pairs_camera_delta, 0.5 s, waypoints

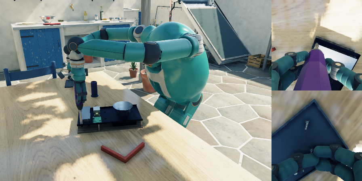R -455 -75 1618, 5 90 43, 36 -42 83, 0, tips 0 -6 129, 12 4 130, -12 4 130. L -250 35 964, -4 93 36, -48 -33 81, 22, tips 0 19 145, 12 -21 146, -12 -19 146. Base. Camera 590, 1 -92 -39

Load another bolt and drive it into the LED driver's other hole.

R: position x=+2 y=-15 z=-13 rotation rx=-1.5 ry=-0.8 rz=-0.8 grip=+1 thumb thumb_x=+0 thumb_y=+1 thumb_z=-1 index index_x=+0 index_y=-2 index_z=-1 middle middle_x=+0 middle_y=-1 middle_z=-1 | L: position x=+0 y=+6 z=+2 rotation rx=+0.0 ry=+0.1 rz=-0.1 grip=-15 thumb thumb_x=+0 thumb_y=-16 thumb_z=-6 index index_x=+0 index_y=+16 index_z=-6 middle middle_x=+0 middle_y=+12 middle_z=-4
